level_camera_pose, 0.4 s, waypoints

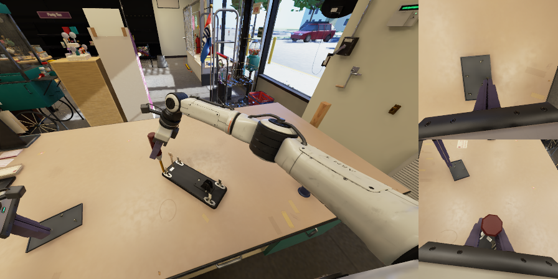R -230 418 418, -50 87 -1, -1 0 100, 30. L -546 529 157, 8 100 6, 61 0 -79, 2. Base. Head -14 40. Camera 571, 0 64 77, 100 0 0
R443604354450587499499500600030 L363632289508600506561500421002 B500500500 E500500

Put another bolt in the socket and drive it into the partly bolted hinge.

R442606355450587500500500600000 L385632300534591522559498419000
